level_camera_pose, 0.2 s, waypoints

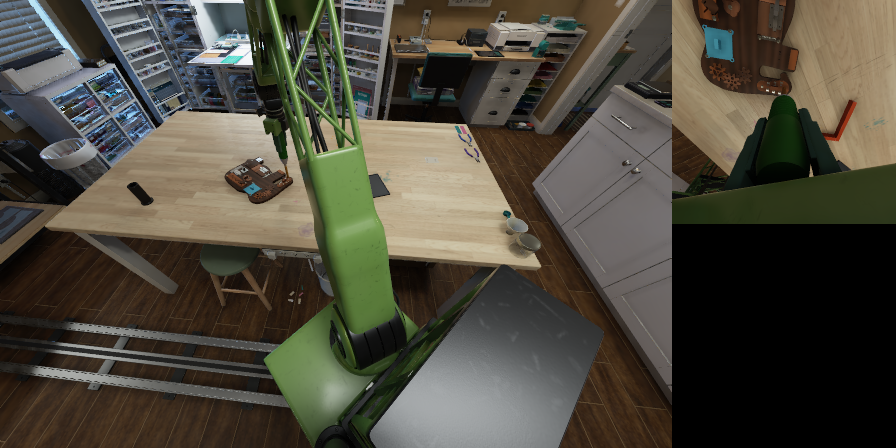R -223 532 829, -1 100 1, 30 -1 95, 37. Base. Camera 710, 0 78 63, 100 0 0
R444633457499600501530499595037 B500500500

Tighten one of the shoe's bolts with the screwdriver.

R444633457499600501531499595029
